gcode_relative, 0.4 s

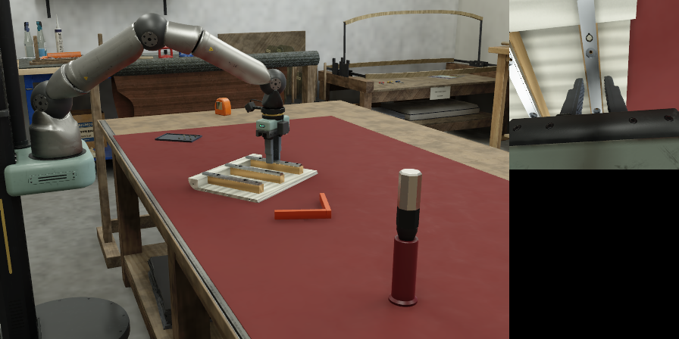R 631 -262 43, 0 0 -100, 83 56 0, 28. Base. Camera -31 -1828 496, 34 90 -28, 93 -36 -2

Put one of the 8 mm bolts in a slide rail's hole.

G91 G1 X-5.1 Y23.2 Z23.6 A0.0 B-0.1 C-2.9 S28.0
